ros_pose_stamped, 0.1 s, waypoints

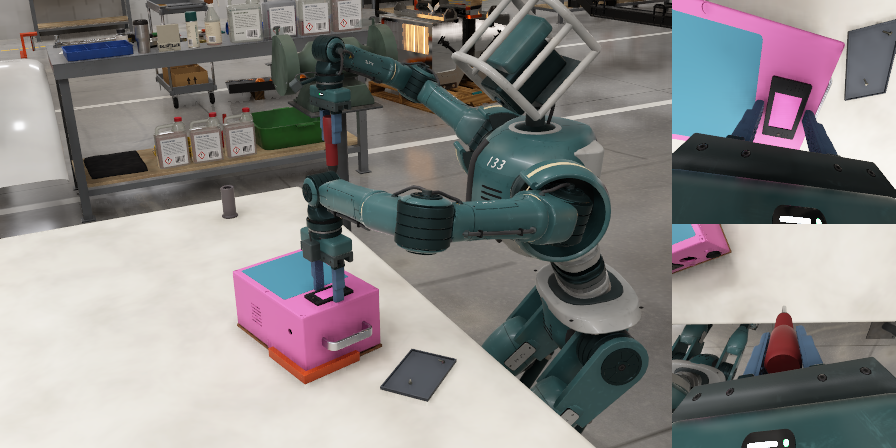R 418 -341 327, 2 2 -100, 50 -87 -1, 34. L 461 110 146, 0 0 -100, -53 85 0, 55. Base. Camera 506 1468 833, -5 -93 -38, -100 7 -5
right_pose: {position: {x: 0.4176, y: -0.3414, z: 0.3266}, orientation: {x: -0.966, y: -0.257, z: -0.013, w: 0.007}}
right_gripper: {position: 0.0340}
left_pose: {position: {x: 0.4607, y: 0.1104, z: 0.1456}, orientation: {x: -0.276, y: 0.961, z: 0.000, w: 0.002}}
left_gripper: {position: 0.0549}
base: {forward: 0.0000, left: 0.0000, turn_left: 0.000}

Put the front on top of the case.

right_pose: {position: {x: 0.4174, y: -0.3411, z: 0.3277}, orientation: {x: -0.966, y: -0.256, z: -0.016, w: 0.008}}
right_gripper: {position: 0.0003}
left_pose: {position: {x: 0.4596, y: 0.1103, z: 0.1752}, orientation: {x: -0.281, y: 0.960, z: 0.000, w: 0.008}}
base: {forward: 0.0000, left: -0.0003, turn_left: 0.000}
